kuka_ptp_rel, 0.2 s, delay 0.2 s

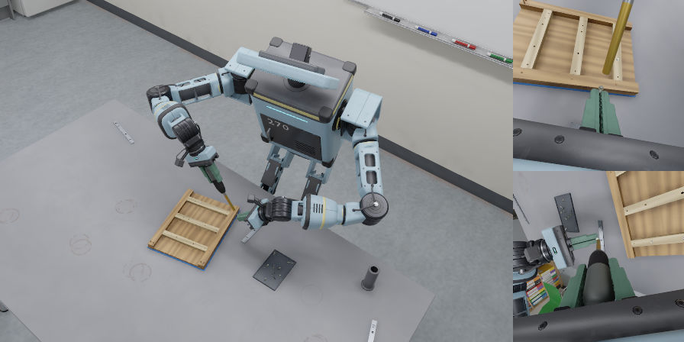R joints 101 47 -66 110 -78 75 60, 478 -116 997, -1 57 -82, 0 -82 -57, 31. L joints 88 35 -78 102 -88 48 -35, 478 -1 856, 0 -74 -67, -100 -1 1, 2. Torso joints 409. Base. Camera 1486 517 2212, -65 -30 -70, -48 87 7

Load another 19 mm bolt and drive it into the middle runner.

R: PTP_REL {A1 0.03, A2 -0.07, A3 0.00, A4 -0.07, A5 -0.01, A6 0.02, A7 0.01}
R: GRIP(0.0)
L: PTP_REL {A1 -0.07, A2 0.08, A3 0.01, A4 0.08, A5 -0.09, A6 -0.11, A7 -0.02}
L: GRIP(0.0)
